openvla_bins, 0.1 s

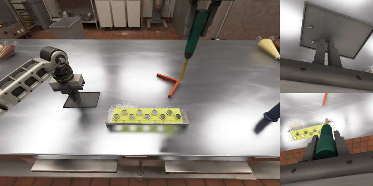R 153 -171 342, -1 69 72, 100 1 0, 34. L -287 27 562, 0 71 71, 100 -7 7, 8. Base. Head 0 45. Camera 442, 0 -71 -71

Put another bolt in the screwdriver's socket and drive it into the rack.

128 128 128 128 128 128 57 129 129 126 128 120 120 43 128 128 128 128 128
